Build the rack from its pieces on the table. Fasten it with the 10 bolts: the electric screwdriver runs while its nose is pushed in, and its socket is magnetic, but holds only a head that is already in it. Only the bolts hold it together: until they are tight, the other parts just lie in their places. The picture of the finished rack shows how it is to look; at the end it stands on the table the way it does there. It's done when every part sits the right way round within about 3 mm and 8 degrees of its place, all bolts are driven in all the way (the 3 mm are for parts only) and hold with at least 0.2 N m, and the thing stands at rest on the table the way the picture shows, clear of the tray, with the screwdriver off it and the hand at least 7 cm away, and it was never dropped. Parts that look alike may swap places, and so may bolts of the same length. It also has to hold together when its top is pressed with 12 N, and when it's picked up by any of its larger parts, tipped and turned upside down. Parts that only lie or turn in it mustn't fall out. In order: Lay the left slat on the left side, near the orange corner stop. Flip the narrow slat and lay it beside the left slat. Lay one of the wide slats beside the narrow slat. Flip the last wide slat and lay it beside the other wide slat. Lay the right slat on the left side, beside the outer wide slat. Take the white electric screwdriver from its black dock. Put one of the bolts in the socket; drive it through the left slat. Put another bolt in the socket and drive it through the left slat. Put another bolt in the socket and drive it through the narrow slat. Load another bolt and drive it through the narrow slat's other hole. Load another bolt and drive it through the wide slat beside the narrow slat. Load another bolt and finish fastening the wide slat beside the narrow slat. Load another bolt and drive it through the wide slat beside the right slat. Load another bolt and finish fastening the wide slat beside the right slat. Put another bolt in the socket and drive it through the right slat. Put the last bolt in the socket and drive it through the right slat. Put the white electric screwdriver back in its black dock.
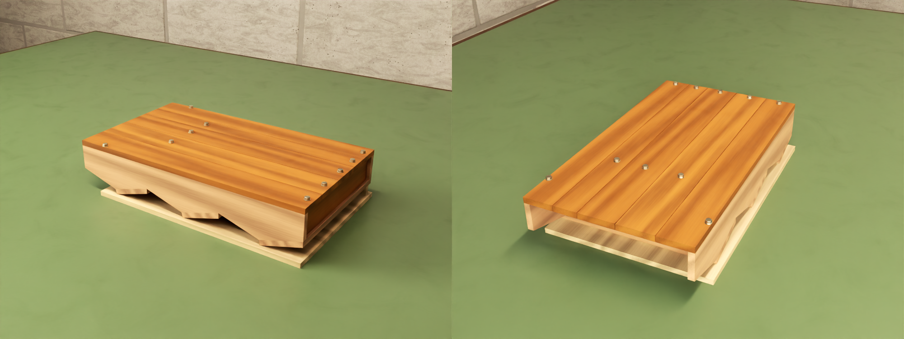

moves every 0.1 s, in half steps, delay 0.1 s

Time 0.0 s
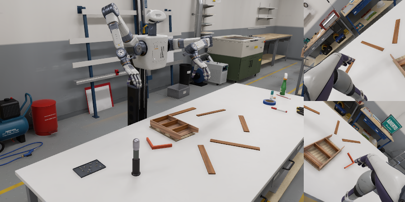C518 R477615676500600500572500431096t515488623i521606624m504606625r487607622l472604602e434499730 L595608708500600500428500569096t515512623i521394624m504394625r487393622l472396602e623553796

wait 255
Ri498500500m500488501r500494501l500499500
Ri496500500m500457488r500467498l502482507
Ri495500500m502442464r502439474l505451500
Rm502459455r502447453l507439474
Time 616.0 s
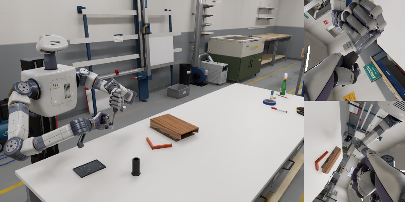C518 R454639564592524531468500595000t519540606i519553608m507545566r490542559l478541553e345655526 L471611558582518446556496583000t535436603i520461567m505463567r491469565l479471564e467636673

L504502513507458504500
L503502516507458504500
L501502516507458504500m500492493
L499500517509458502500
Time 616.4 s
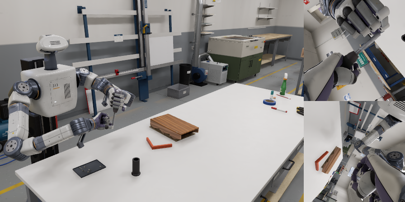C518 R454639563592524531468500595000t518540606i519553607m507545566r490542559l478541553e345655526 L473611561593521471531493595000t535436603i520461566m505463567r491469565l479471564e464636663

L496500516509458502500
L496500514507458504500r498490489
L496500514507458504500
L494498514507460502500
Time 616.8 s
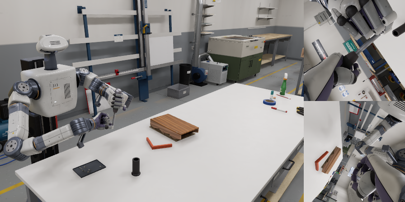C518 R454639564592524531468500595000t518540606i519553607m507545566r490542559l478541553e345655526 L473612566597524498504489599000t535436603i520461566m505463567r491469565l479471563e461634653

L492498515507458502500l499489484
L491498511505466503500
Lr499490490
L496500501
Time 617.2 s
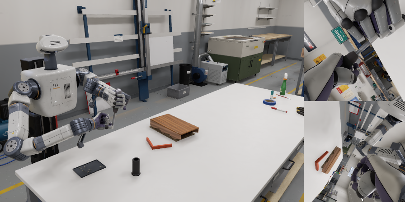C518 R454639563592524531468500595000t518540606i519553607m507545566r490542559l478541553e345655526 L472612570594525525479485596000t535436603i520461566m505463567r491469564l479471563e458630643

hold
L498500501501500502500
hold
hold
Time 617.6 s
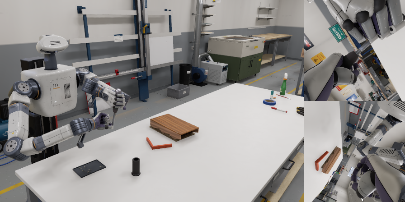C518 R454639564592524531468500595000t518539606i519553607m507545566r490542559l478541553e345655526 L472612570593524527477484596000t535436603i520461566m505463567r491469565l479471563e457630643

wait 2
Ri500498499m500499501l500499501
hold
Rt499502499i500499500m500500502r500500501
Rl501500501 Lm500492494
R500502500m500500502r500499501
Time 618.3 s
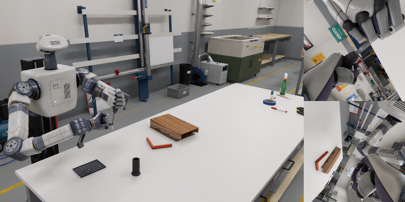C518 R454639563592524531468500595000t519540606i519553607m507544567r490542560l478540554e345655526 L472612570593524527477483596000t535436603i520461566m505463567r491469565l479471563e457630642

R500506500r500499501l501500501
R498512501r500500501
R496520501l500500501
R496526499m500500501r500500501e488506501
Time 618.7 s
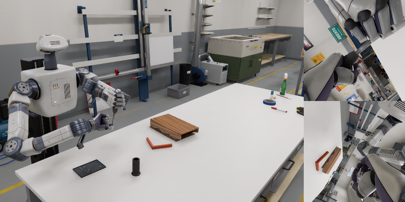C518 R454641563592524531468500595000t517540606i519553608m507544569r490541561l479540555e344655527 L472612570593524527477483596000t535436603i520461566m506463567r491469565l479471563e457630642

R496530499 L500496500m500493493
R496524499
R496514501
R500498500 Lr498489491
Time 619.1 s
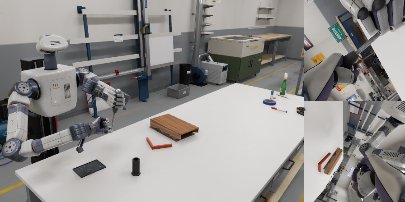C518 R453646563592524531468500595000t518541606i519553608m507544569r490541562l479540556e342657527 L472612570593525527477483596000t535436603i520461566m506463567r491469565l479471563e457630642

Rl500499501
hold
hold
hold
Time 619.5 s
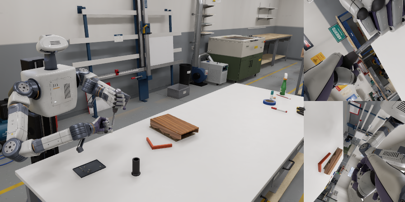C518 R453645563592524531468500595000t518541606i519553608m507544569r490541562l479539556e342657527 L472612570593525527477484596000t535436603i520461566m506463567r491469565l479471563e457630642

Lr499490490
hold
hold
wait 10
Ll499488485
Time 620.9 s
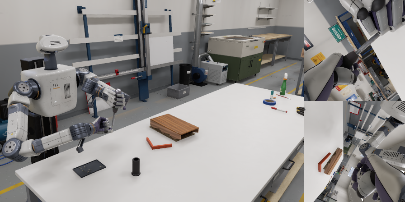C518 R453645563592524531468500595000t518541606i519553608m507544569r490541562l479539556e342657527 L472612570593525527477484596000t535436603i520461566m506463567r491469565l479471563e457630642

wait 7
Lm499492493
hold
Lr499490489
hold
hold
Ll499489484
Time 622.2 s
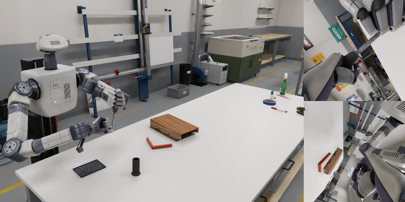C518 R453645563592524531468500595000t518541606i519553608m507544569r490541562l479539556e342657527 L472612570593525527477484596000t535436603i520461566m505463567r491469565l479471564e457630642

Lr498490490
hold
hold
hold
hold
Lm500492493
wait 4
Lr499490490
hold
hold
hold
